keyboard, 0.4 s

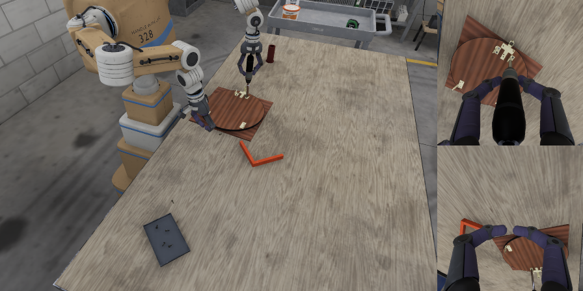R -45 702 780, 18 98 4, -67 9 74, 9, tips 0 -13 130, 0 12 130. L 143 664 1114, 0 100 -3, 99 0 15, 23, tips 0 20 146, 0 -20 146. Base. Camera 824, 1 71 70, 100 -1 0

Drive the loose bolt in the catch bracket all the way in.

L> a1 f4 x15
